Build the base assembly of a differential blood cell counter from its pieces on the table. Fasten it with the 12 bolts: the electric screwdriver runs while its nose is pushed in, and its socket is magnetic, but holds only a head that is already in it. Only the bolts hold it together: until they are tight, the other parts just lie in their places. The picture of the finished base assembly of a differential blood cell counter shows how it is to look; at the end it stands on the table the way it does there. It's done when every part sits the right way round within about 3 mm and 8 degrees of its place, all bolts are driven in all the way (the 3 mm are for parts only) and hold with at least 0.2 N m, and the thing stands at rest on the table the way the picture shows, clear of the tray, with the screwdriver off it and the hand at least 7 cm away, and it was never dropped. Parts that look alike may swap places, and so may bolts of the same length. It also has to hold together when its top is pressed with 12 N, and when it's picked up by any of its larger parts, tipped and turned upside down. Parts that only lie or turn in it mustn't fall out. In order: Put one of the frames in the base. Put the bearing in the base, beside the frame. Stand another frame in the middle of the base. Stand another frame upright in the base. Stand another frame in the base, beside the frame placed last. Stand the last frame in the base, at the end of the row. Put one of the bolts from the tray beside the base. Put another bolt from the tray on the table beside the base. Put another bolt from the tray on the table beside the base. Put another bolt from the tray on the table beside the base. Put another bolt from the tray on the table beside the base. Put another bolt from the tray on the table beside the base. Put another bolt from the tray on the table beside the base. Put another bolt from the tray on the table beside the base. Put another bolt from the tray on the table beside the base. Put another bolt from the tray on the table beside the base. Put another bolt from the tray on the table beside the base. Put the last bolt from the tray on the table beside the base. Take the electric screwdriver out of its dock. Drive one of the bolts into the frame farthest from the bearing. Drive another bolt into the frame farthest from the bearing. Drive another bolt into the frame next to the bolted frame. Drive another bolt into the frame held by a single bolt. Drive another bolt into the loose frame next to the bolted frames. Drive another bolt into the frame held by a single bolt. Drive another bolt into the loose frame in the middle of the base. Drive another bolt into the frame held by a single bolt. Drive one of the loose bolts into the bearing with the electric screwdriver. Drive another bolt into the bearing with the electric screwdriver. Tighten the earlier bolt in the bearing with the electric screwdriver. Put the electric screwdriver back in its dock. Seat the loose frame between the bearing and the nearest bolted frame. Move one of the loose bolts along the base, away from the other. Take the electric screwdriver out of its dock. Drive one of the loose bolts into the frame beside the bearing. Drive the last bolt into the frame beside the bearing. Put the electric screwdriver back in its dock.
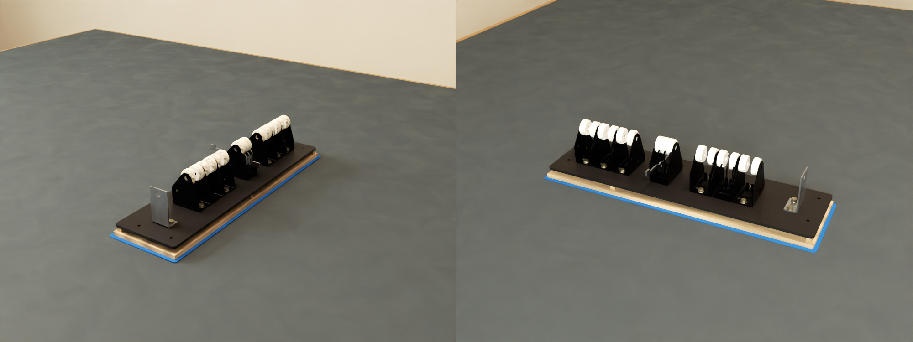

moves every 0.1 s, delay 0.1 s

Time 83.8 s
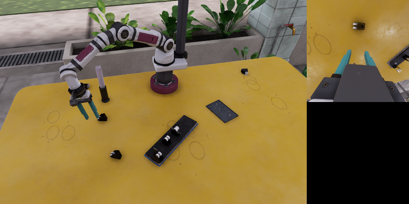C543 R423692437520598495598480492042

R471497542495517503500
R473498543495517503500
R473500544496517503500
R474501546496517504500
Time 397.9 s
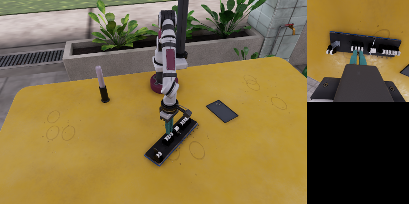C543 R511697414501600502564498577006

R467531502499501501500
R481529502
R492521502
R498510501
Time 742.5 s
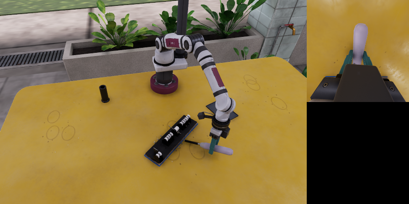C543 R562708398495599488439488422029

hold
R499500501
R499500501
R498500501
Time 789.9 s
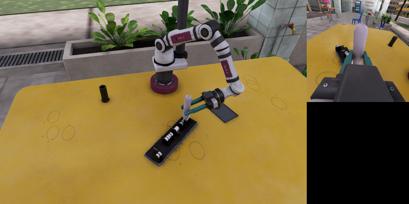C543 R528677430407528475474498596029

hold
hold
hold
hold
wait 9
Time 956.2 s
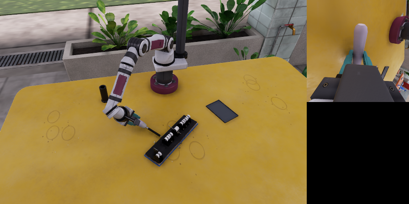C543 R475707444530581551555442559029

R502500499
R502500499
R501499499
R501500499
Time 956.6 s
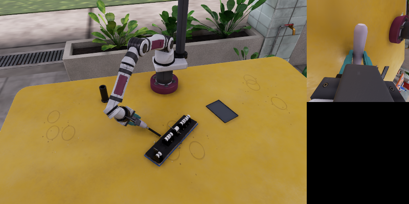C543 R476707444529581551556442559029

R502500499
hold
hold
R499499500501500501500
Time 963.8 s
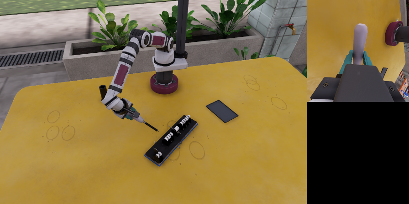C543 R472695442520584550557449564029

R503476473491484521500
R505474473493484521500
R508474473494483521500
R510475472495484522500
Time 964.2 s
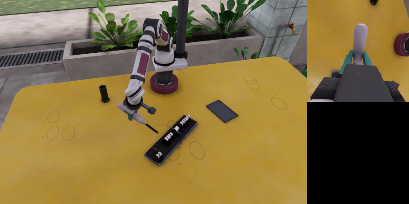C543 R472685431481590540552475582029

R513475472497484523500
R515475471498484523500
R517477472499485523500
R520478474500486524500
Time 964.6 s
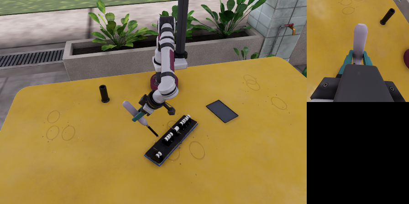C543 R477673418443578525535495594029

R523480475501487525500
R526483475502487525500
R527493476503488524500
R526505478503490523500
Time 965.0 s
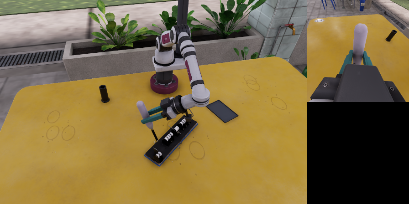C543 R487664407414550511515503599029

R517515485502494515500
R505520493
R500515498500499501500
R499506500
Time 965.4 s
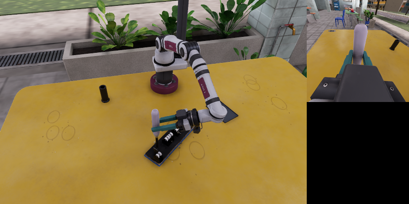C543 R494670400405530504505503600029

hold
hold
hold
hold
hold
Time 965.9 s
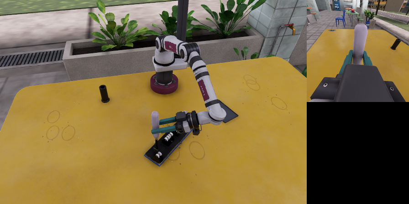C543 R494671400405529504505503600029

hold
hold
hold
hold
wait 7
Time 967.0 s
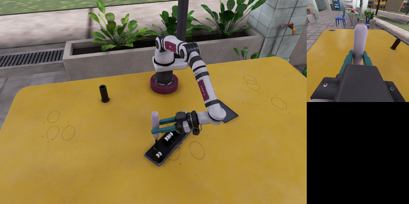C543 R494671400405530504505503600029

hold
hold
hold
hold
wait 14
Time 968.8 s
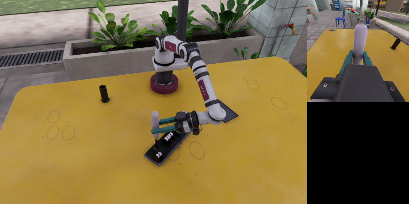C543 R494671400405530504505503600029

hold
hold
hold
hold
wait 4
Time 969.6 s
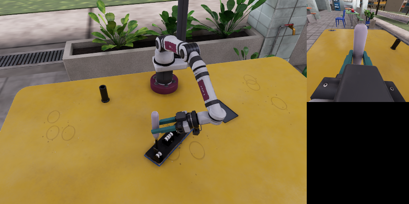C543 R494671400405530504505503600029

hold
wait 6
R499500500
R496503498
R494505498
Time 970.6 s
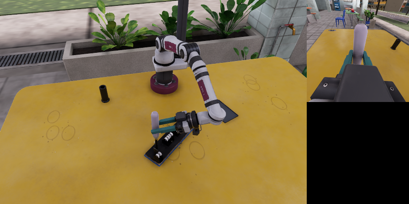C543 R493671400405530504505503600029

R495506498
R498505499
hold
R500501500
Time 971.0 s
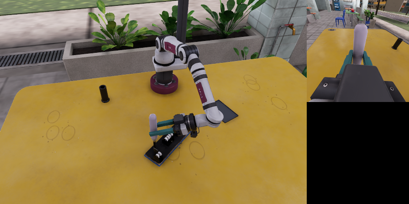C543 R492673400405529504505503600029

hold
R500501501
hold
R501501500
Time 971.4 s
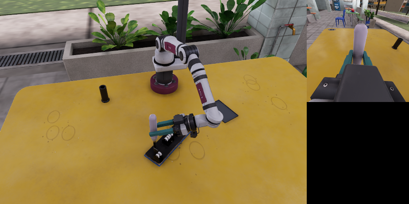C543 R492674400404529504505503600029

R501501500
R500501500
R500502500
hold
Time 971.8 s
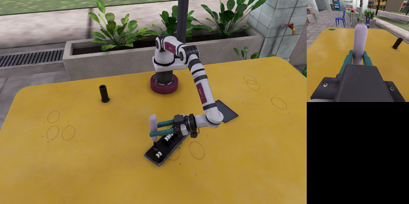C543 R492674400404529504505503600029

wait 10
R499501500
R499500500
R500500500
hold
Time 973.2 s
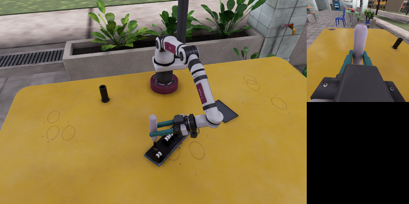C543 R492674400405530504505503600029

R501500500
R501500501
hold
R500500501
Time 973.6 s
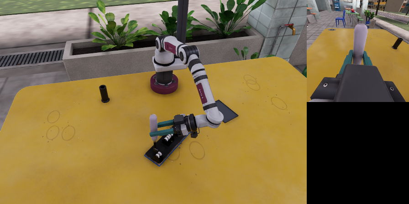C543 R492674400404529503505503600029

R499500501
R498501500
hold
R499501499
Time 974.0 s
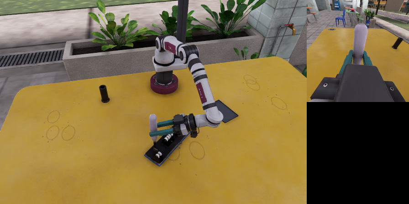C543 R492674400405530504505503600029

R499501498
R500500498
R501500498
hold
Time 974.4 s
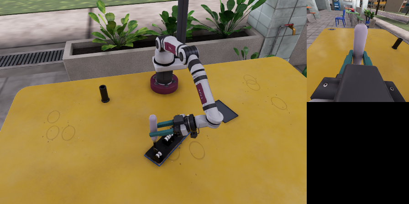C543 R492674399404529504505502600029

R501501500
R500501501
R500501501
hold
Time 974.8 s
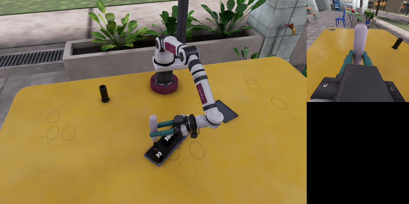C543 R492674399404529504505503600029

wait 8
R501500500
R501499501
hold
R499499501
hold
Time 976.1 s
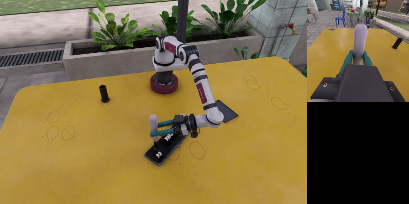C543 R492674400405530504505503600029

R498499500
R498500499
R499500498
R500500498
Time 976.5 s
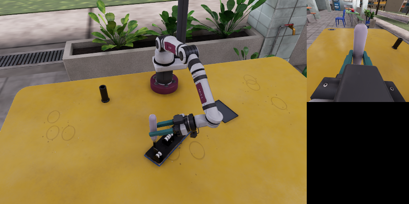C543 R492674400405530504505503600029

R501500498
R501500499
R501500500
R502500501
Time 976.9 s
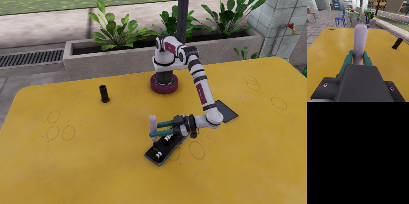C543 R492674399404529504505502600029

hold
R501500502
R500500502
R498500501
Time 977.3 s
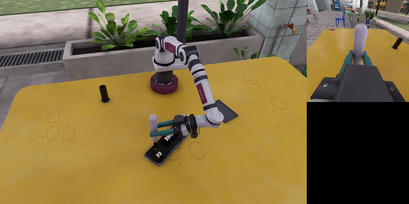C543 R492674400404529504505503600029

hold
R499501500
R500502499
hold
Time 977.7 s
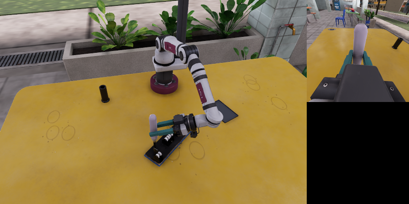C543 R492674400405530504505503600029

hold
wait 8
R499500499
R499499498
R500500498
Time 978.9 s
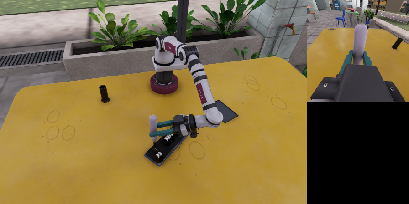C543 R492674399405530504505502600029

R501500499
R502500500
R502501501
R502501501
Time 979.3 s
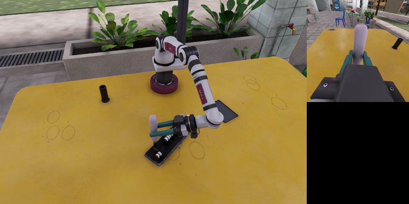C543 R492674399404529504505503600029

R501501502
hold
R499501502
hold
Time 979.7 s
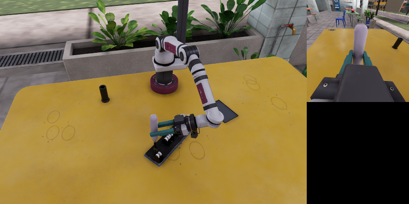C543 R492674400404529503505504600029

R498500502
R497500501
hold
R497500500
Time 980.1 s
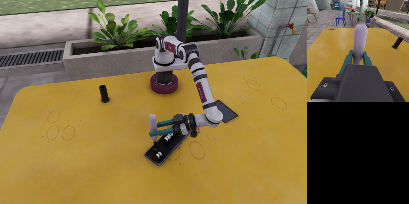C543 R492674400405530503505504600029

R498500499
R499500498
R501500498
R501500498
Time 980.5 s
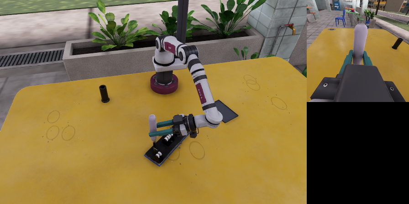C543 R491674400405530504505502600029

R502500498
R502501499
R502501500
hold
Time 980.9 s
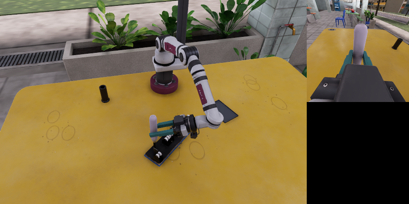C543 R492674399404529504505502600029

R500502501
hold
hold
hold
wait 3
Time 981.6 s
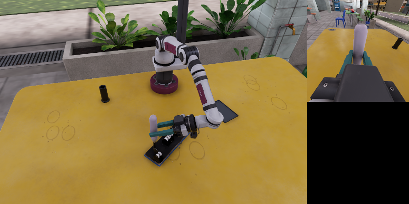C543 R492674399404529504505503600029

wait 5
R501496501
R501488502
R501478501
R500472501
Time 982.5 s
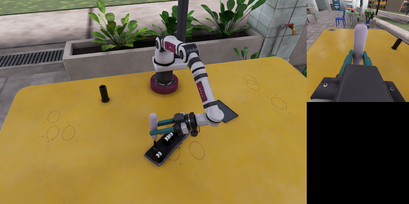C543 R492671400405530503505503600029

R502479502
R505494505
R505509503
R501520500
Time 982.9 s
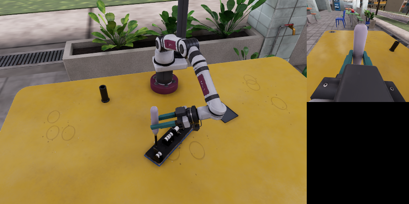C543 R494666401405529504505503600029

R499517499
R500507499
hold
hold
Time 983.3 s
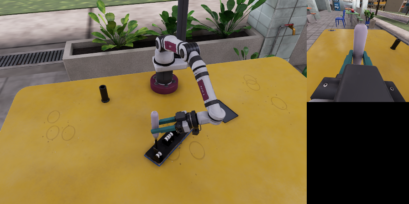C543 R494671401405530504505503600029

hold
hold
hold
hold
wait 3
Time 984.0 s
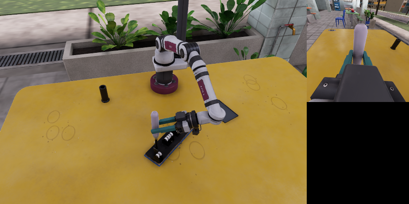C543 R494671401405530504505503600029

hold
hold
hold
hold
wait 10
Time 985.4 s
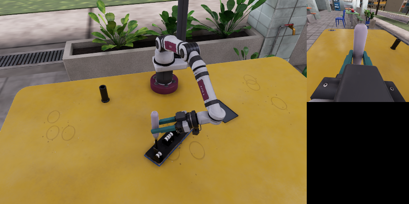C543 R494671401405530504505503600029

hold
hold
hold
hold
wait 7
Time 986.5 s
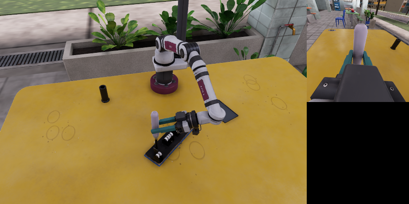C543 R494671401405530504505503600029

hold
hold
hold
hold
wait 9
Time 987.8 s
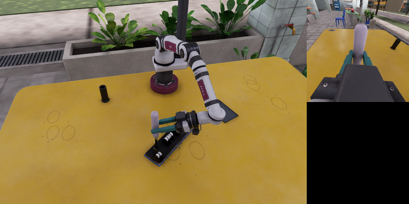C543 R494671401405530504505503600029

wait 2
R499501500
R497504498
R496506496
R497506497
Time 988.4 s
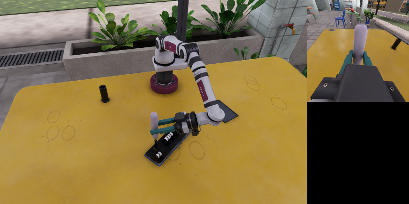C543 R493673400405529504505503600029

R498504498
R499502499
R499501500
hold
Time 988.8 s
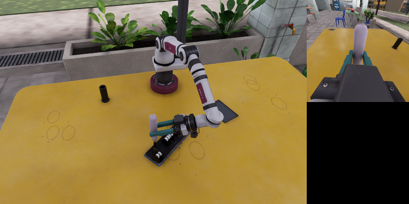C543 R492674400405529504505503600029

hold
hold
R500500500
R500501500
hold
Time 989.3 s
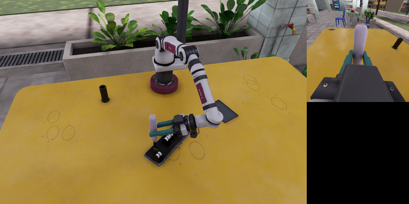C543 R492674400405529504505503600029

R500501500
R500502500
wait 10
R500500500
hold
R501500501
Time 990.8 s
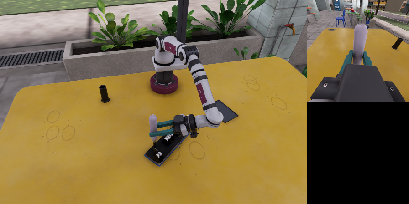C543 R492674400404529504505503600029

hold
R500500501
hold
hold
